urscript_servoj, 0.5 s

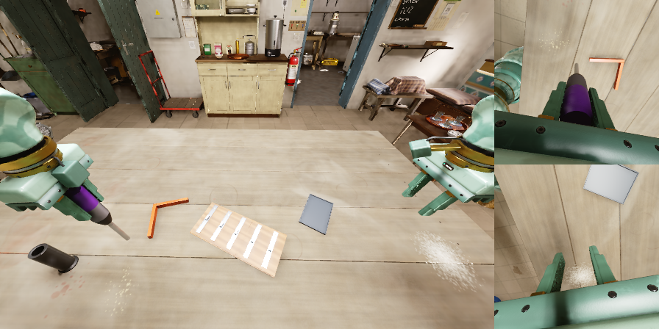R joints 103 80 -83 120 -124 123 -95, 391 -377 1021, -2 3 -100, 100 5 -2, 39. L joints 118 81 -94 132 -119 121 -75, 350 335 1038, 1 -1 -100, 100 7 1, 33. Torso joints 293. Base. Camera 167 2 1334, 73 2 -68, 2 -100 0
servoj([1.7942, 1.3955, -1.4446, 2.0889, -2.1721, 2.1407, -1.6524]) # right
rq_move(165) # right
servoj([2.0578, 1.4069, -1.6375, 2.3079, -2.0847, 2.1196, -1.3104]) # left
rq_move(177) # left
set_torso([0.293])
set_base([0.000, 0.000, 0.0000])

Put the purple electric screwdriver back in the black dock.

servoj([1.8129, 1.4362, -1.4453, 2.0865, -2.2175, 2.1749, -1.6789]) # right
rq_move(155) # right
servoj([2.0643, 1.6626, -1.5946, 2.1466, -2.2926, 2.3362, -1.5411]) # left
rq_move(201) # left
set_torso([0.298])
